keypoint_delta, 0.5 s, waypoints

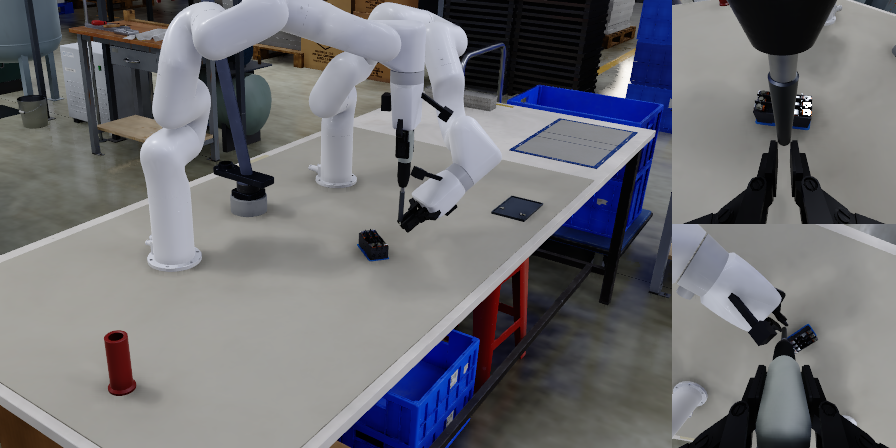R 171 523 1605, 3 100 0, -32 0 -95, 36. L 196 721 1616, -75 57 -35, -42 0 91, 13. Camera 788, 1 41 91, 100 -2 0

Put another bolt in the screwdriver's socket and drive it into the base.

R475491501488500467511499535 L500500500500500500500500500
